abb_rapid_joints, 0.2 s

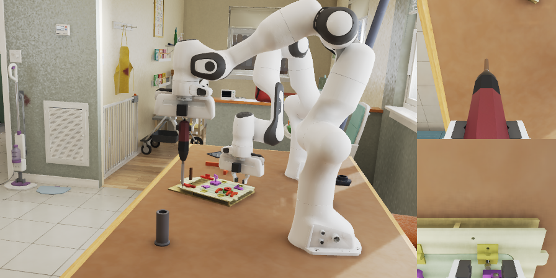R joints 38 16 9 154 -10 11 -9, 325 -52 50, 0 1 -100, -91 40 0, 28. L joints -16 -19 23 138 9 60 -88, 500 291 327, 0 0 -100, -100 0 0, 34. Camera 208 1623 590, 15 -96 -22, -99 -16 4
T_ROB_R: MoveAbsJ [38.1,15.5,8.7,153.5,-10.5,11.1,-9.3], vmax, fine, tool0;
T_ROB_R: g_MoveTo 27.9;
T_ROB_L: MoveAbsJ [-15.5,-18.9,23.2,138.1,8.5,59.5,-87.7], vmax, fine, tool0;
T_ROB_L: g_MoveTo 34.2;

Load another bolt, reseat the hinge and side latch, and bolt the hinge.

T_ROB_R: MoveAbsJ [35.5,10.8,11.6,152.7,-7.6,16.9,-12.0], vmax, fine, tool0;
T_ROB_R: g_MoveTo 32.9;
T_ROB_L: MoveAbsJ [-15.5,-19.0,23.1,137.9,8.6,59.8,-87.8], vmax, fine, tool0;
T_ROB_L: g_MoveTo 0.0;
